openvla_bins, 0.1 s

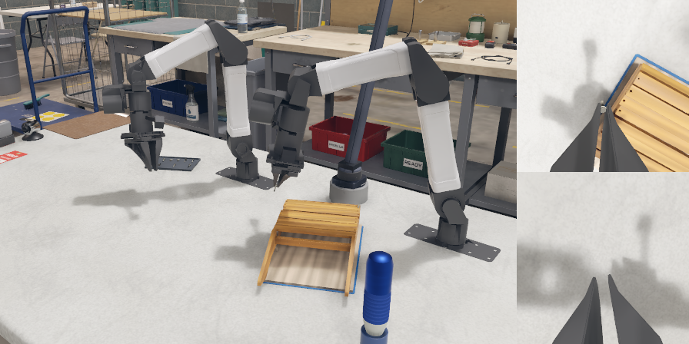R -272 -13 1407, 5 99 11, -78 11 -61, 13. L 42 23 1250, -19 91 36, 98 17 9, 6. Camera 618, -2 -92 -38

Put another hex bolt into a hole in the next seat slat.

120 126 145 133 141 134 42 131 131 128 129 127 117 7
